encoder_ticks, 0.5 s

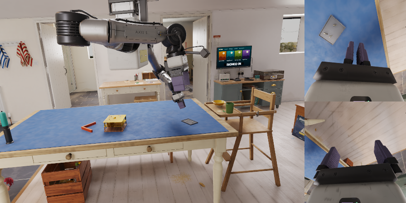R joints 73 102 -78 128 84 -76 37, 330 -499 453, 17 -3 -98, -17 -99 0, 94. L joints 13 50 -64 125 15 -70 53, 316 195 160, 36 -12 -93, -31 -95 0, 12. Torso joints 696. Base. Camera 345 -1217 587, -17 95 -26, 99 16 -5
2879,3209,1163,3501,3003,1179,2467,94,2197,2620,1317,3473,2213,1257,2653,12,696,0,0,2048

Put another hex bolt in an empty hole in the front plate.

2880,3209,1164,3501,3003,1179,2467,94,2207,2606,1364,3426,2343,1210,2713,12,696,0,0,2048
